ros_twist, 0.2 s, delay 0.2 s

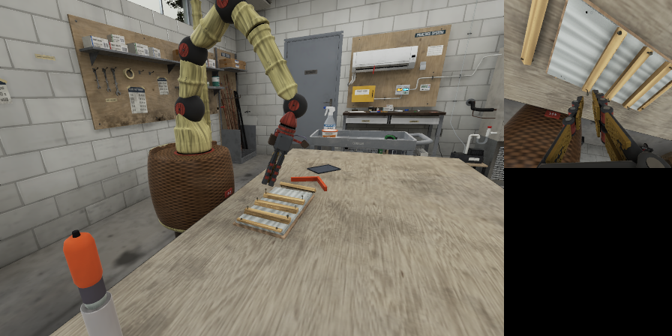R 423 -65 848, -31 -14 -94, 43 -90 0, 19. Base. Camera 712 -817 1141, -41 86 -29, 91 42 -3

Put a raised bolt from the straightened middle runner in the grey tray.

twist: {linear: {x: 0.000, y: 0.000, z: 0.000}, angular: {x: -0.01, y: 0.00, z: -0.02}}
gripper: {position: 0.018}
cmd_vel: {linear: {x: 0.000, y: 0.000}, angular: {z: 0.00}}
